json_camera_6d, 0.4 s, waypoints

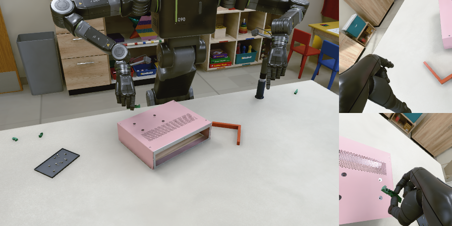R -155 -17 1231, 1 86 51, 21 50 -84, 0, tips 18 35 106, 19 55 108, 6 44 64, -10 42 58, -21 41 52. L 411 -133 1256, -1 85 53, 29 -50 81, 72, tips 15 12 123, 15 -105 124, 7 -44 74, -10 -40 66, -21 -39 60. Base. Camera 792, 0 -85 -52
{"right": {"position": [-0.155, -0.017, 1.231], "rotation": [0.978, -0.115, 0.174, 0.209, 0.500, -0.840], "gripper": 0.000, "thumb": [0.018, 0.035, 0.106], "index": [0.019, 0.055, 0.108], "middle": [0.006, 0.044, 0.064], "ring": [-0.010, 0.042, 0.058], "little": [-0.021, 0.041, 0.052]}, "left": {"position": [0.411, -0.133, 1.256], "rotation": [-0.956, -0.158, 0.245, 0.292, -0.502, 0.814], "gripper": 0.072, "thumb": [0.015, 0.012, 0.123], "index": [0.015, -0.105, 0.124], "middle": [0.007, -0.044, 0.074], "ring": [-0.010, -0.040, 0.066], "little": [-0.021, -0.039, 0.060]}, "base": [0.000, 0.000, 0.000]}

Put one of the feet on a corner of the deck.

{"right": {"position": [-0.032, -0.051, 1.175], "rotation": [0.790, -0.335, 0.514, 0.613, 0.397, -0.683], "gripper": 0.000, "thumb": [0.018, 0.038, 0.105], "index": [0.020, 0.052, 0.106], "middle": [0.006, 0.044, 0.064], "ring": [-0.011, 0.042, 0.057], "little": [-0.021, 0.040, 0.053]}, "left": {"position": [0.411, -0.133, 1.256], "rotation": [-0.956, -0.159, 0.245, 0.292, -0.502, 0.814], "gripper": 0.072, "thumb": [0.015, 0.012, 0.123], "index": [0.015, -0.106, 0.124], "middle": [0.007, -0.044, 0.074], "ring": [-0.010, -0.040, 0.066], "little": [-0.021, -0.039, 0.060]}, "base": [0.000, 0.000, 0.000]}
